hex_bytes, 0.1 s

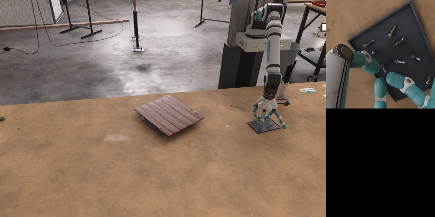R 548 846 1138, 3 100 1, -91 3 -41, 16, tips 0 -16 133, 113 -37 129, 10 13 132, -9 13 132, -112 -37 129. Base. Camera 864, 0 56 83, 100 0 0

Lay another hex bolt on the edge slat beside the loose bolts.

8047FE8387FB80B80EE5E800800800800800800800800800800800800800800800800800800
